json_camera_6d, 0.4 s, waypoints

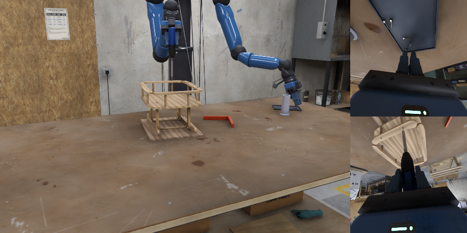R -15 -339 1404, 3 92 -39, 100 -1 4, 36. L 686 -76 1668, 32 95 -2, 64 -20 74, 9. Base. Camera 406, 0 -96 -26
{"right": {"position": [-0.015, -0.339, 1.404], "rotation": [-0.035, 0.389, 0.921, 0.999, -0.014, 0.044], "gripper": 0.036}, "left": {"position": [0.686, -0.076, 1.668], "rotation": [-0.699, 0.251, 0.669, 0.638, -0.203, 0.743], "gripper": 0.009}, "base": [0.000, 0.000, 0.000]}

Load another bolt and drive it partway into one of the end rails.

{"right": {"position": [-0.014, -0.338, 1.406], "rotation": [-0.036, 0.396, 0.917, 0.999, -0.014, 0.045], "gripper": 0.000}, "left": {"position": [0.685, -0.069, 1.670], "rotation": [-0.700, 0.252, 0.668, 0.637, -0.203, 0.744], "gripper": 0.010}, "base": [0.000, 0.000, 0.001]}
